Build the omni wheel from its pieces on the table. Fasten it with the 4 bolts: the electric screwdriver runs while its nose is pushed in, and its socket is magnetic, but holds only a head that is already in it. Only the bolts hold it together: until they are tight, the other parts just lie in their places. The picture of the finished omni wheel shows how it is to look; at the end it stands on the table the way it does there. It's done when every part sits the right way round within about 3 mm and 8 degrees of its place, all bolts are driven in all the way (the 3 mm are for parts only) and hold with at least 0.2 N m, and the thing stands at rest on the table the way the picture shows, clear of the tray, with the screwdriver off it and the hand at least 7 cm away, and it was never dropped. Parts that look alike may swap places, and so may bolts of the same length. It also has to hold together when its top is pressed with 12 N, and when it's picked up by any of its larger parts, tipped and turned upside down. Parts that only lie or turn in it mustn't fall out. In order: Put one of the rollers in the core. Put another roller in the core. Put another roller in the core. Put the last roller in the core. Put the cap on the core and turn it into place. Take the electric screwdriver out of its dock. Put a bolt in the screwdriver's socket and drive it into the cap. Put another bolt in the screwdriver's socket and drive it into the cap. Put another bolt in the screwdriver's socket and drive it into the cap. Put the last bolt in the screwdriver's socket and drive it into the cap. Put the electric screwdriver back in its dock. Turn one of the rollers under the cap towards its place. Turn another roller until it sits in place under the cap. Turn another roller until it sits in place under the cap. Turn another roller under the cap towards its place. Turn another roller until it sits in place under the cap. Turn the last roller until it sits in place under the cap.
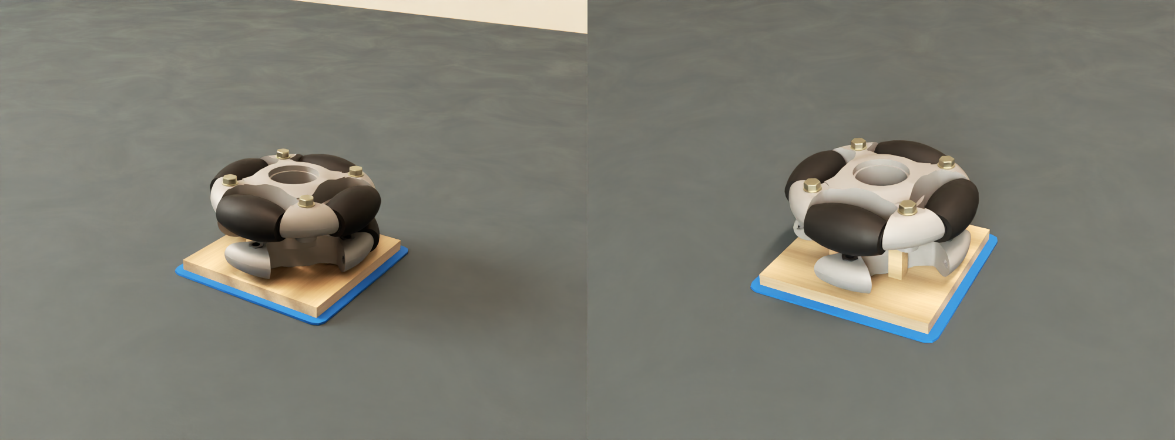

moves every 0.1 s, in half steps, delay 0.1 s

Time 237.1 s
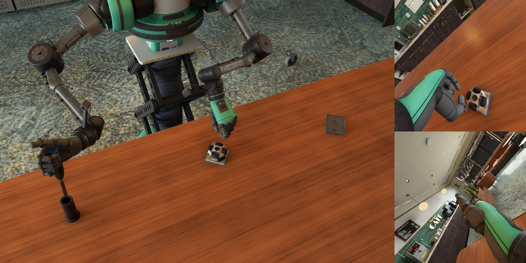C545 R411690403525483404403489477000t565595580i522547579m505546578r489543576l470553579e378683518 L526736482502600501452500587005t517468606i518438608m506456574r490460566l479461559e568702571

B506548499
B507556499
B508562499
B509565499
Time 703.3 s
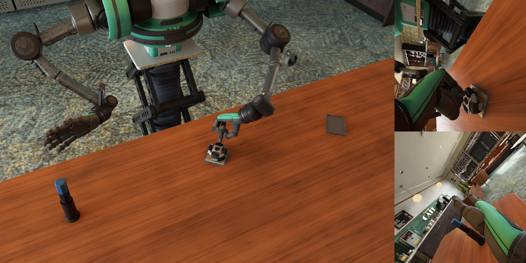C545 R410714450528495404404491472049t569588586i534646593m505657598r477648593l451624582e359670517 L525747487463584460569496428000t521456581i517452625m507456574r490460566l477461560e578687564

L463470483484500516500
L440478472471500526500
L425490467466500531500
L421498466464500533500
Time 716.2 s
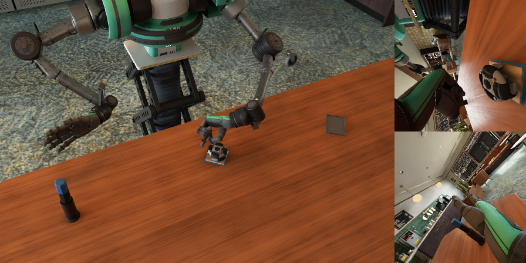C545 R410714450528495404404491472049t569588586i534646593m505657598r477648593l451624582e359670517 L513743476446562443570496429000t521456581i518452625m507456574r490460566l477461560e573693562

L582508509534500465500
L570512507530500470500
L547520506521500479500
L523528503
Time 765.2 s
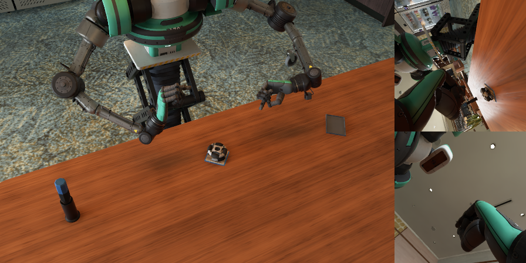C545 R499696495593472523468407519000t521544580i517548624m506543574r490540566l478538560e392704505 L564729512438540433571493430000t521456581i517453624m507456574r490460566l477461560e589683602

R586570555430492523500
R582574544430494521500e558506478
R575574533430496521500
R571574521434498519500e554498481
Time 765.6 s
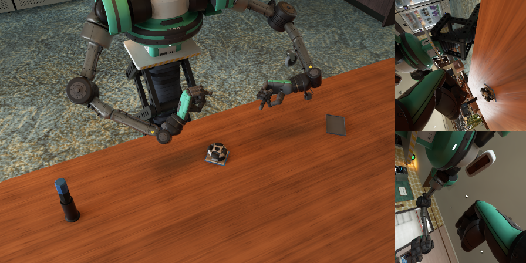C545 R517712506594501534479424562000t521544580i517548624m506543574r490540566l478538560e405706501 L564729512438540433571493430000t521456581i517453624m507456574r490460566l477461560e589683602

R566572510436498516500
R561566500437500514500e550494483
R554560493441500512500
R549554488447500509500e543492488
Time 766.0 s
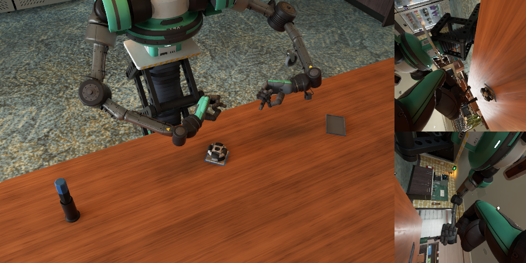C545 R530728506593524528484457589000t521544580i517548624m506543574r490540566l478538560e416705497 L564729512438540433571493430000t521456581i517453624m507456574r490460566l477461560e589683602

R544546482451500508500
R538538479454500506500e535492489
R533530477458500505500
R528524480464500505500e528492494
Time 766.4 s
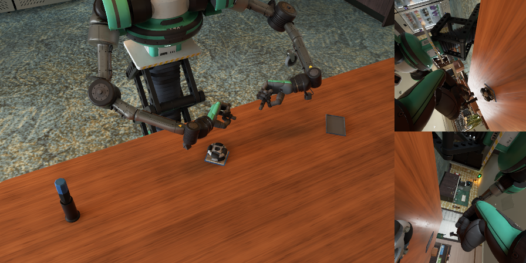C545 R539737502592536519484488598000t521544580i517548624m506543574r490540566l478538560e424703495 L564729512438540433571493430000t521456581i517453624m507456574r490460566l477461560e589683602

R524518481470500504500
R518514484478500503500
R513510488484500502500
R507504493490500501500e508500499
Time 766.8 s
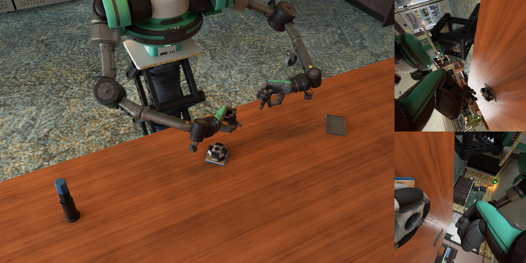C545 R543740498591540512484505599000t521544580i517548624m506543574r490540566l478538560e428701494 L564729512438540433571493430000t521456581i517453624m507456574r490460566l477461560e589683602

hold
R500500500
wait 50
R502502502
R508514503
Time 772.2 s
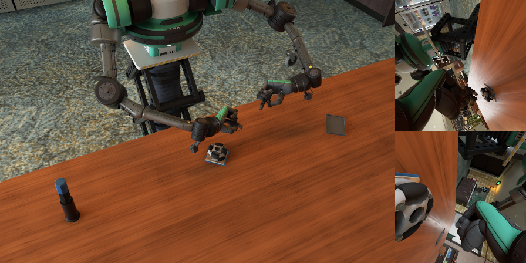C545 R543741498591541512484507599000t521544580i517548624m506543574r490540566l478538560e429701494 L564729512438540433571493430000t521456581i517453624m507456574r490460566l477461560e589683602

R515528506
R519536510
R520538512
R517536510
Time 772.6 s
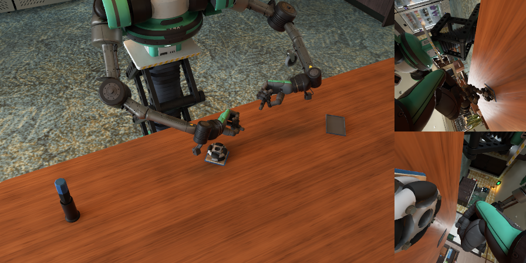C545 R547747499591541512484507598000t521544580i517548624m506543574r490540566l478538560e434703497 L564729512438540433571493430000t521456581i517453624m507456574r490460566l477461560e589683602

R513528506
R506514503
hold
R500500500
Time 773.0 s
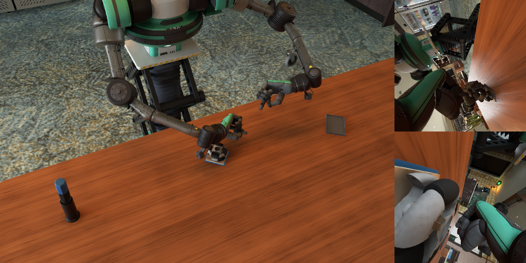C545 R549752500591541512484507598000t521544580i517548624m506543574r490540566l478538560e437704499 L564729512438540433571493430000t521456581i517453624m507456574r490460566l477461560e589683602

hold
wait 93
R498498500
R491484495
R481468490
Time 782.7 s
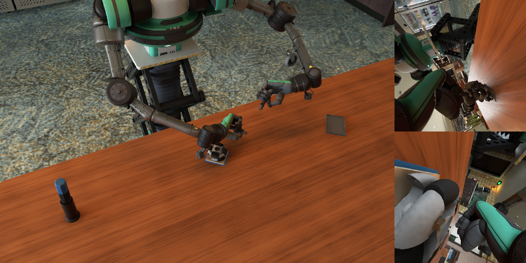C545 R548751500591541512484507599000t521544580i517548624m506543574r490540566l478538560e436704498 L564729512438540433571493430000t521456581i517453624m507456574r490460566l477461560e589683602

R463452481499500506500
R444448475498500514500
R427464467496500529500
R418488462495498541500
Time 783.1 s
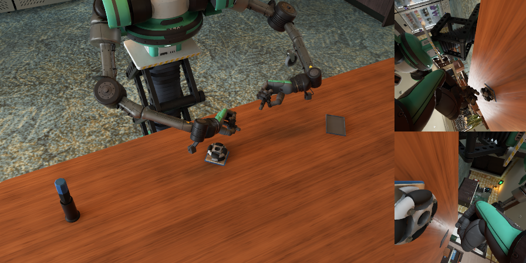C545 R537742495585551510484507598000t521544580i517548624m506543574r490540566l478538560e425698492 L564729512438540433571493430000t521456581i517453624m507456574r490460566l477461560e589683602

R414502461494498547500
R414508463494500547500
R421512464494500545500
R431516467496500543500
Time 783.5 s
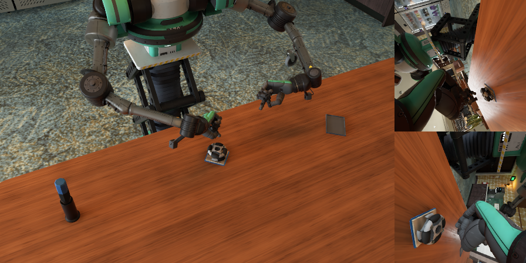C545 R517744486562579507481506598000t521544580i517548624m506543574r490540566l478538560e419689486 L564729512438540433571493430000t521456581i517453624m507456574r490460566l477461560e589683602

R454524476498500529500
R478532487
R494526497
R500512500
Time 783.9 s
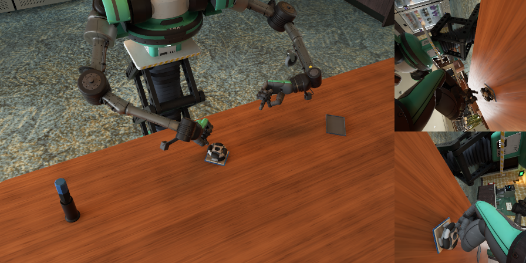C545 R512750483554584507481505598000t521544580i517548624m506543574r490540566l478538560e419688485 L564729512438540433571493430000t521456581i517453624m507456574r490460566l477461560e589683602

R502506502
R502506502
R502508500
R504508499
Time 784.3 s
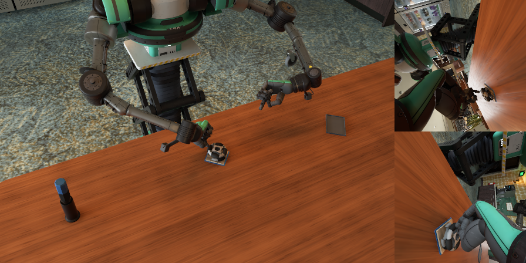C545 R512751483554584507481505598000t521544580i517548624m506543574r490540566l478538560e420689486 L564729512438540433571493430000t521456581i517453624m507456574r490460566l477461560e589683602

R502506500
hold
Ri499503501
hold
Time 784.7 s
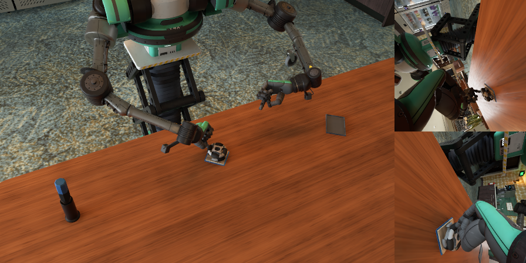C545 R513752483554584507481505598000t521544580i517548624m506543574r490540566l478538560e421689486 L564729512438540433571493430000t521456581i517453624m507456574r490460566l477461560e589683602

hold
Ri500498500
R502498500
R504498499
R506498497
